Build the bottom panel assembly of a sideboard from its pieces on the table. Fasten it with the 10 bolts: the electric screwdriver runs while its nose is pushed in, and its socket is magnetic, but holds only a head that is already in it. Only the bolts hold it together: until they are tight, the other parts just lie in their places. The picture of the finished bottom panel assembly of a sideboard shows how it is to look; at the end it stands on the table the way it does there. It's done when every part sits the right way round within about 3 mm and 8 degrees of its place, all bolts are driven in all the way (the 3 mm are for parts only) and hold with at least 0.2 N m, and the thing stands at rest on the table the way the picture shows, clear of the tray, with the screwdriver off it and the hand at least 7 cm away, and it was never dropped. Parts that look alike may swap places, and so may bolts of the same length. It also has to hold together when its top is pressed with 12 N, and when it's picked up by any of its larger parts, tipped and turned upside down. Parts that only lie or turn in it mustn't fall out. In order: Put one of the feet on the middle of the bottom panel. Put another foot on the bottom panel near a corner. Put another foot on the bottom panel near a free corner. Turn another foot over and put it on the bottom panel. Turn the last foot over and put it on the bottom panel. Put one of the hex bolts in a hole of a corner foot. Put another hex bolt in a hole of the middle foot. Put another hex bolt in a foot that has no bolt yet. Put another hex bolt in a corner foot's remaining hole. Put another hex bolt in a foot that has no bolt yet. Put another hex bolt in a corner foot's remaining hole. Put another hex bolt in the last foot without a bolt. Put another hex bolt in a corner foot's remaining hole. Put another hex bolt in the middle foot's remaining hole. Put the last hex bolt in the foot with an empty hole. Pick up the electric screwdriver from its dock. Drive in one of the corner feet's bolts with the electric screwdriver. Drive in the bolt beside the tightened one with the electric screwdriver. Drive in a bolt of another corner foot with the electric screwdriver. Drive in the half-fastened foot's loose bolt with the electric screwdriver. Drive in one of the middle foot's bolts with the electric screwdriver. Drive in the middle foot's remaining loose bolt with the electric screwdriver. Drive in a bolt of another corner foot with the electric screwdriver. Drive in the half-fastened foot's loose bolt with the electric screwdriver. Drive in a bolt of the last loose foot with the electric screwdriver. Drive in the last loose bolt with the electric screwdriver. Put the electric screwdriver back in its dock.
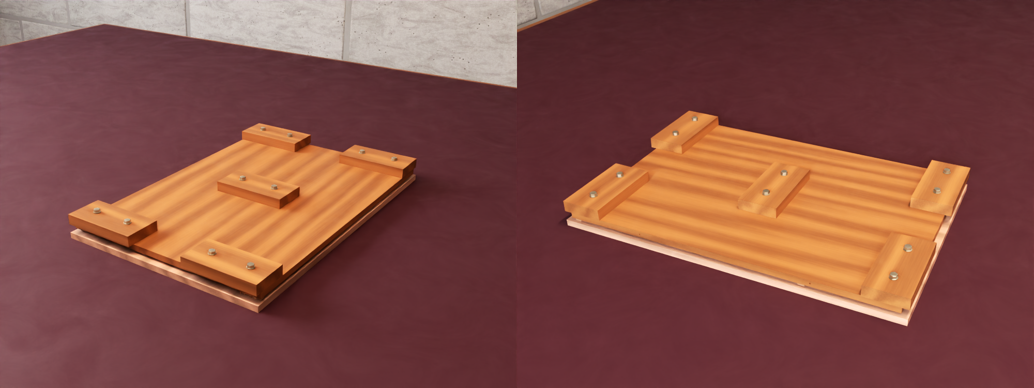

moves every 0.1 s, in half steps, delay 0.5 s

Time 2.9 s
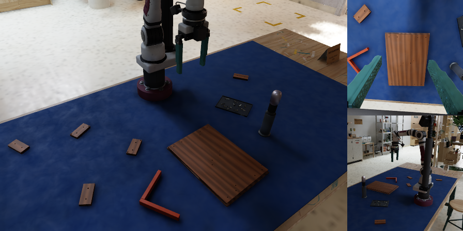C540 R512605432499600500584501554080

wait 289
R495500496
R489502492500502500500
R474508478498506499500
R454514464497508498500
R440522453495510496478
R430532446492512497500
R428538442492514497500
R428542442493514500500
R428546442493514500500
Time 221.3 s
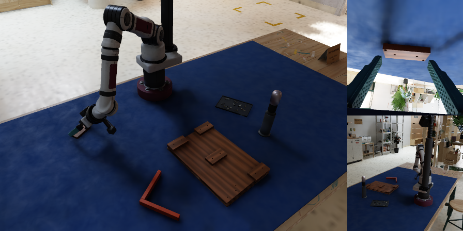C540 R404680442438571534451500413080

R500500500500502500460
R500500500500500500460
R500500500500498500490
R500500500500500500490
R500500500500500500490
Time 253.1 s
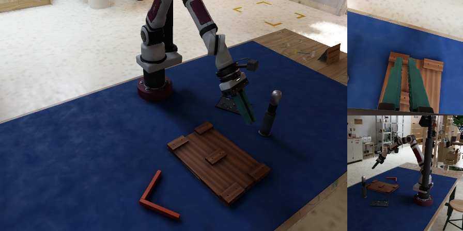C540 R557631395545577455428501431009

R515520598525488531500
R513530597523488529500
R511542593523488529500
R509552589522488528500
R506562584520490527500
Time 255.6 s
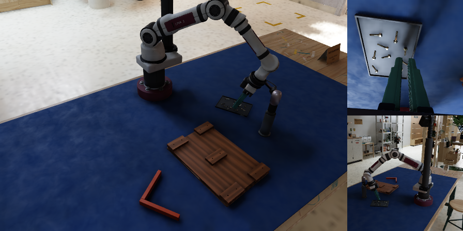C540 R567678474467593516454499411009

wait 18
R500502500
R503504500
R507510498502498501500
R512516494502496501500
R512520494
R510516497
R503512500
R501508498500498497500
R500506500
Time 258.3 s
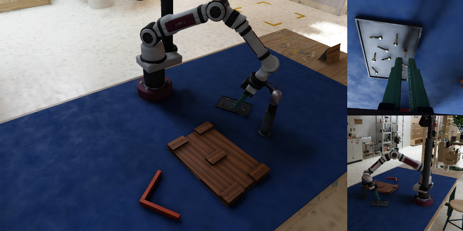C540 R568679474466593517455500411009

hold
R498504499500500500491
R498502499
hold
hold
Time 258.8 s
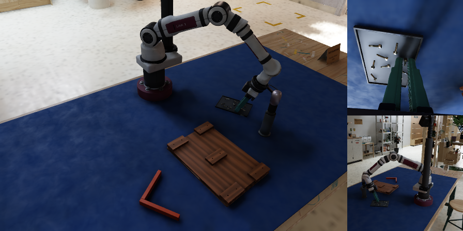C540 R570682473466593516457500410009

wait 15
R500496500
R500486500
R501478498
R501476496498500499500
R499464487498500496500
R501442478496498492500
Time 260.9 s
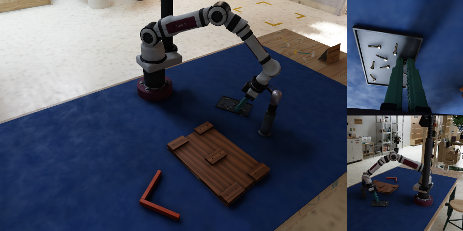C540 R569683473467593516457500410006

R504424468495496486500
R502416460493496482500
R503416452490496480500
R503416445488494476500
R503420438487494473500
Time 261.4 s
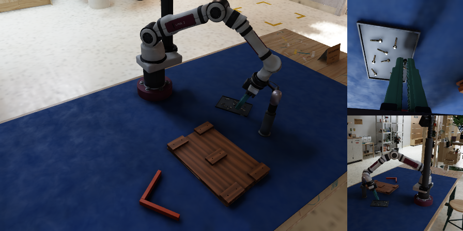C540 R569677472468594515457500410006

R504424434488494472500
R505434429488492469500
R504444426486492465500
R503454425486494465500
R504464424486494465500
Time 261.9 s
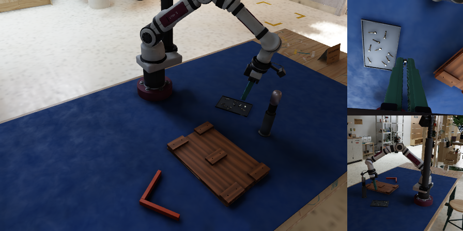C540 R570656461485599507460500408006

R506476425488494466500
R507486426489492465500
R507494426487492463500
R506504428488494462500
R506518428490494463500
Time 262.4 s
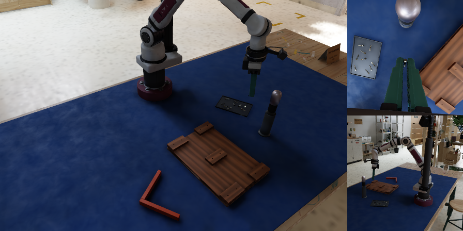C540 R571640443514599497466501406006

R506530428490494463500
R507542426490494463500
R507550426490496463500
R506560428489496465500
R505566432490496466500
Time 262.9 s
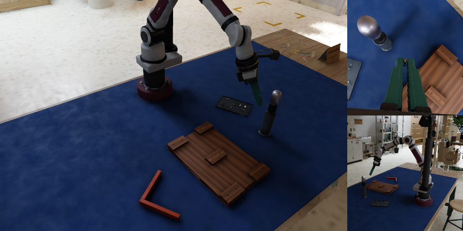C540 R572636423544589489473502404006

R503574438492496470500
R502578447494496471500
R503582455495496476500
R503580462495498479500
R503564475498500486500
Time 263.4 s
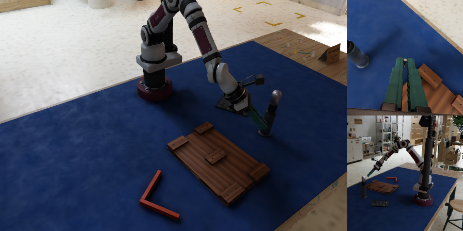C540 R574647405570570487479502402006

R501544486499500492500
R501524496
hold
hold
hold
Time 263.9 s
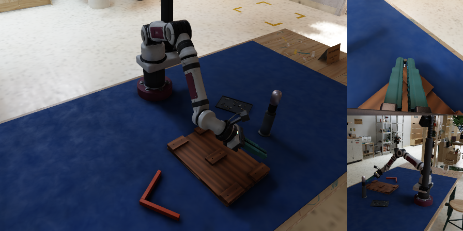C540 R574667391584552487484502401006

hold
hold
hold
hold
hold
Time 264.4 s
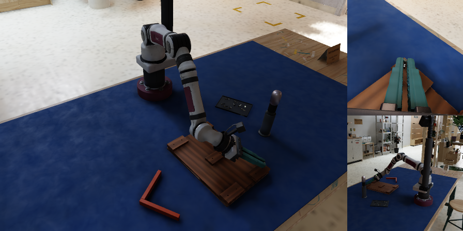C540 R574673389586549487484501401006

R500502500
R500504500
R500506500503500500500
R501506498
R501506498
R501506498
R500504500
R500504500
R500506500
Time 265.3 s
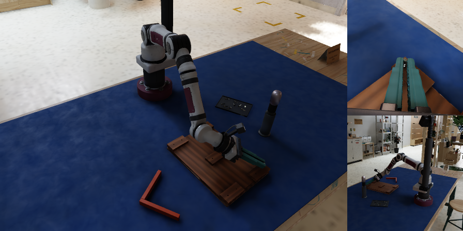C540 R574674390586549488484503401006

hold
R500504500
R500504500
hold
R500502500500500500514
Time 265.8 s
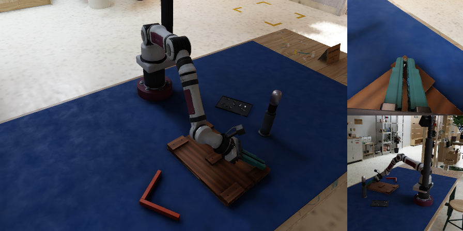C540 R574675389586549488484503401006

R500500500500500500506
hold
hold
hold
hold
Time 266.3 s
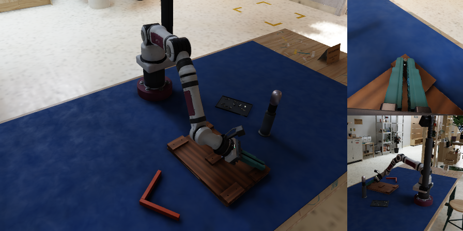C540 R574676389586549488484503401006

hold
hold
hold
hold
hold
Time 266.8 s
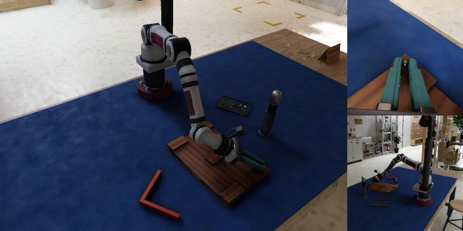C540 R574676389586549488484503401012

hold
hold
hold
hold
hold
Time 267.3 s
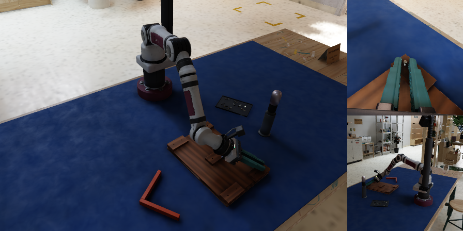C540 R574676389586549488484503401012

hold
hold
hold
hold
hold
